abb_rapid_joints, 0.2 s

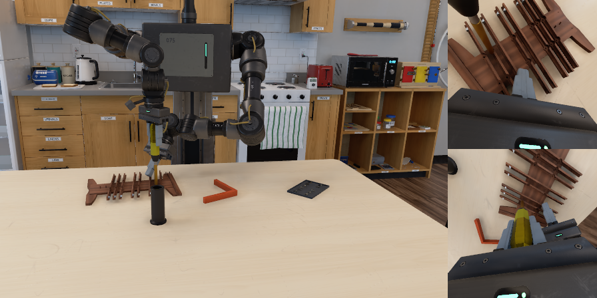R joints 101 9 -113 112 -66 3 50, 439 -73 178, -1 0 -100, -63 -78 0, 29. L joints 40 5 -99 107 -2 -82 -103, 367 -113 37, 56 -33 -76, -51 -86 0, 0. Torso joints 768. Base. Camera 1677 187 503, -96 -2 -27, -3 100 2
T_ROB_R: MoveAbsJ [101.2,8.9,-113.0,111.7,-66.5,3.0,50.0], vmax, fine, tool0;
T_ROB_R: g_MoveTo 28.6;
T_ROB_L: MoveAbsJ [40.3,4.8,-98.7,107.0,-2.1,-82.4,-102.7], vmax, fine, tool0;
T_ROB_L: g_MoveTo 0.0;
Set_torso [768.0];
Set_base [0.0,0.0,0.0];

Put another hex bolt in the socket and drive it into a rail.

T_ROB_R: MoveAbsJ [102.6,9.3,-112.0,112.5,-67.2,4.2,50.5], vmax, fine, tool0;
T_ROB_R: g_MoveTo 0.0;
T_ROB_L: MoveAbsJ [40.0,4.8,-98.5,106.6,-2.3,-82.2,-102.9], vmax, fine, tool0;
T_ROB_L: g_MoveTo 0.3;
Set_base [-0.2,0.0,0.0];
